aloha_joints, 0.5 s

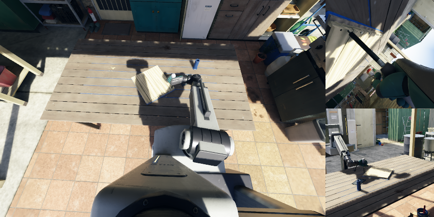R joints 8 64 51 83 -86 147, 585 153 149, 71 71 -5, -70 69 -18, 0, tips 35 65 101, 18 32 74, 5 29 74, -8 26 68, -19 27 69. Torso joints 690. Base. Camera 10 173 884, 36 1 -93, 3 -100 0
[0.134, 1.108, 0.051, 1.445, -1.501, 2.569, 0.00, 0.035, 0.065, 0.101, 0.018, 0.032, 0.074, 0.005, 0.029, 0.074, -0.008, 0.026, 0.068, -0.019, 0.027, 0.069, 0.690, 0.000, 0.000, 0.000]

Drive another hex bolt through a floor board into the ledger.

[0.133, 1.106, 0.051, 1.443, -1.499, 2.569, 0.00, 0.033, 0.068, 0.100, 0.020, 0.032, 0.074, 0.005, 0.029, 0.074, -0.008, 0.027, 0.056, -0.018, 0.028, 0.048, 0.690, 0.000, 0.000, 0.000]
